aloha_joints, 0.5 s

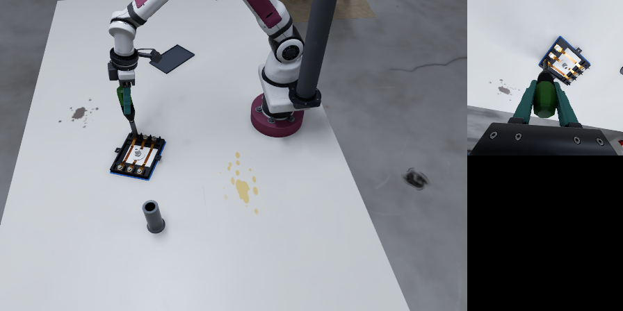R joints -3 29 99 -11 49 -22, 454 28 913, 19 4 -98, -18 98 1, 34. Camera 275 837 1661, -10 -61 -78, -99 15 1
[-0.050, 0.502, 1.725, -0.190, 0.852, -0.379, 0.42]

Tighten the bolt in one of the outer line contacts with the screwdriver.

[-0.048, 0.503, 1.730, -0.186, 0.844, -0.371, 0.00]
